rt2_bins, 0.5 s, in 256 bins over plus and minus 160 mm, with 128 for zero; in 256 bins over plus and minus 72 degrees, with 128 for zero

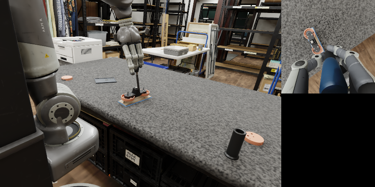R 447 -4 230, 15 -18 -97, -62 -78 5, 19, tips 0 -18 173, 30 4 177, 0 24 177, -30 95 176. Base. Camera -186 -488 427, 76 52 -40, 59 -81 7

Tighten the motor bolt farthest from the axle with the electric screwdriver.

0 131 192 105 125 126 146 247 128 127 129 128 128 128 128 128 128 128 128 128 128 128 128
